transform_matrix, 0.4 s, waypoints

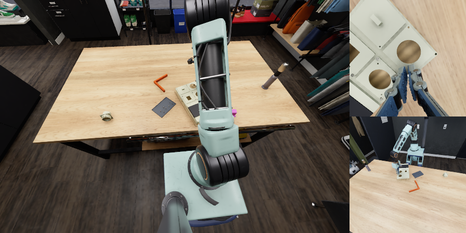R 571 -93 830, 0 0 -100, 99 -16 0, 5. Base. Camera -14 129 1429, 50 -5 -86, -9 -100 0
matrix: 0.157 0.988 -0.002 0.571 0.988 -0.157 0.001 -0.093 0.001 -0.002 -1.000 0.830; gripper: 0.005
base: 0.000 0.000 0.000

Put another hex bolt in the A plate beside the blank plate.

matrix: 0.567 0.823 -0.001 0.574 0.823 -0.567 0.001 -0.094 0.000 -0.001 -1.000 0.826
